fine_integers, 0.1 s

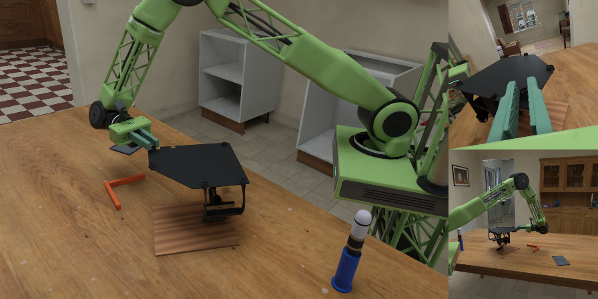R 673 332 215, -87 49 -2, 49 87 -1, 14. Base. Camera 311 1041 643, 21 -85 -48, -96 -26 5
67261,33240,21480,-4107,-15557,-3928,1421,0,0,0

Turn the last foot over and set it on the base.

67260,33240,21263,-4108,-15557,-3928,977,0,0,0
